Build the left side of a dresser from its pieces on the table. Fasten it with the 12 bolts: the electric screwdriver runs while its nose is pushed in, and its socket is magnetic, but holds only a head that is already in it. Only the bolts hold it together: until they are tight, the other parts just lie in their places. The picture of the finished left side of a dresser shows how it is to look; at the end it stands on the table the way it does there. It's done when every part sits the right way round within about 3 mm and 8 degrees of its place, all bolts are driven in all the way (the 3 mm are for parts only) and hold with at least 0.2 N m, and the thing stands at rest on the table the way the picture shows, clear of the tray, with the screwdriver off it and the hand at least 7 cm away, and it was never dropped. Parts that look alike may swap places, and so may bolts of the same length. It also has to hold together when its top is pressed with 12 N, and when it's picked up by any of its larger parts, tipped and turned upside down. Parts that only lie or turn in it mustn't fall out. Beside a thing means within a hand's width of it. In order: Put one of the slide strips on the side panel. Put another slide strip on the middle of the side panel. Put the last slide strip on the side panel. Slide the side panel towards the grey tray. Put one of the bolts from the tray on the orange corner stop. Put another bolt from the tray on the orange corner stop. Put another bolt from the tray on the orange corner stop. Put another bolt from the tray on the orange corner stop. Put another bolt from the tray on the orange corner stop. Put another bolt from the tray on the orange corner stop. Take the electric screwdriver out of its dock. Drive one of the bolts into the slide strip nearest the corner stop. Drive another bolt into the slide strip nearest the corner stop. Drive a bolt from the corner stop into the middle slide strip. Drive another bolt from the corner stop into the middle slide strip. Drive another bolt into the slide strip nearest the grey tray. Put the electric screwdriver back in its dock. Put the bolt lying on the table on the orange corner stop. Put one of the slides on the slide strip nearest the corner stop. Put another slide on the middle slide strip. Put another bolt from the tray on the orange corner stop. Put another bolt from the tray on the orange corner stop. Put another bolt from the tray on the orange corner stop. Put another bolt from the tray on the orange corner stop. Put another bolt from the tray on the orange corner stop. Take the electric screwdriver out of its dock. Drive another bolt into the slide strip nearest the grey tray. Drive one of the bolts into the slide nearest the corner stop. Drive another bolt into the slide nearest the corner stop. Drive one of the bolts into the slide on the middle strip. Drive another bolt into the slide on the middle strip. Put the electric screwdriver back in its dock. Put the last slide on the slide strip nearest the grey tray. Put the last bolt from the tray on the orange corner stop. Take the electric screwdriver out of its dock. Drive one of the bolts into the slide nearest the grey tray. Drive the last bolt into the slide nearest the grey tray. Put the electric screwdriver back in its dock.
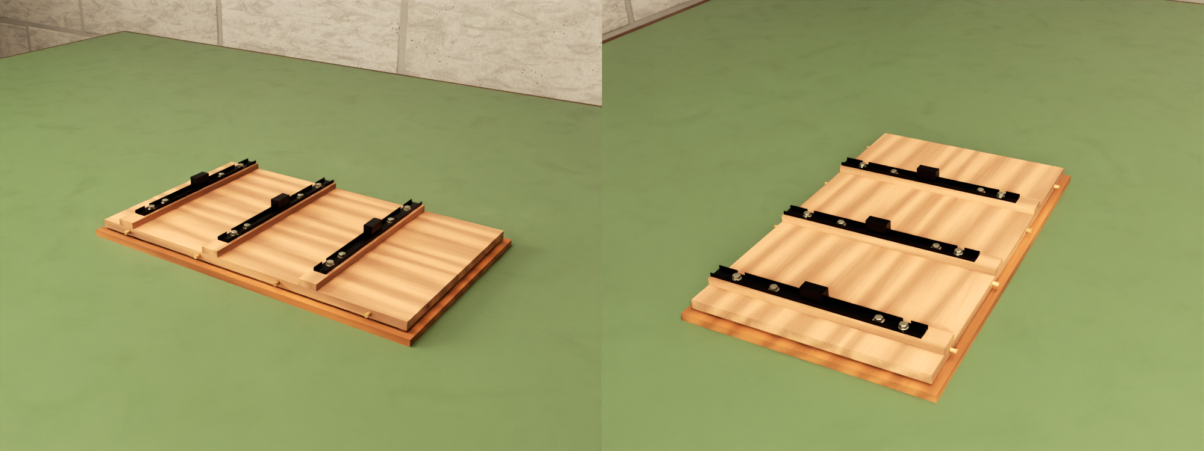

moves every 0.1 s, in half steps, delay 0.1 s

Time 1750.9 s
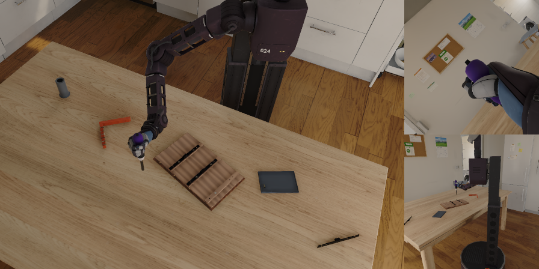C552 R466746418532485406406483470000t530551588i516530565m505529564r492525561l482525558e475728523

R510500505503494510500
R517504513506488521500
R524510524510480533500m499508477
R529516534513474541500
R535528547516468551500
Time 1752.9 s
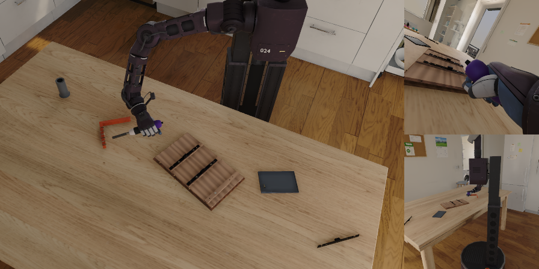C552 R472793473541585467529454416000t530551588i516530565m504528564r493525561l482524557e466710528

R480536529505490518500i501508478
R485534515503494510500
R488530505
R492520499m501508477
hold
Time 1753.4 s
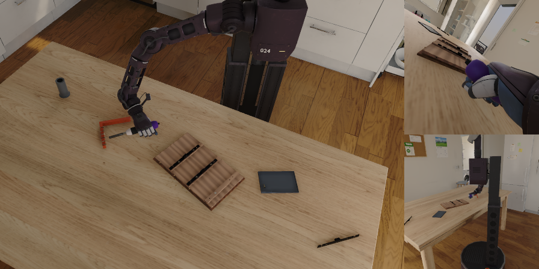C552 R467802479535589472538459417000t530551588i517530565m504528563r493525561l482524557e469717528

R500500498
hold
R500498500500500504500
R502498500
hold
Rm500509477
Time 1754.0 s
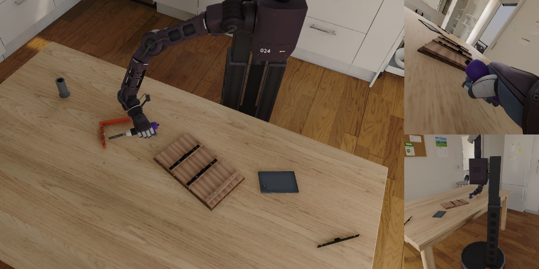C552 R466803479534590472539460417000t530551588i517530565m505528563r493525561l482524557e470719528

hold
hold
hold
hold
hold
hold
Rt498510494m499509477l501509479
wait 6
Rm500509477
hold
hold
hold
R498500496500500500500
R492502493i500508478
R491502491500502498500m501509477
R491502491
R494500494
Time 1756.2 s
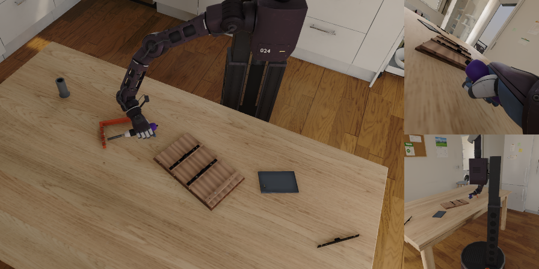C552 R465804478535590472538459417000t530551588i516530565m504528563r493525561l482524557e471721527

Rt499510494
hold
hold
hold
Ri501508478m500509477
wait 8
Rm499509477
hold
hold
R502498500502500500500
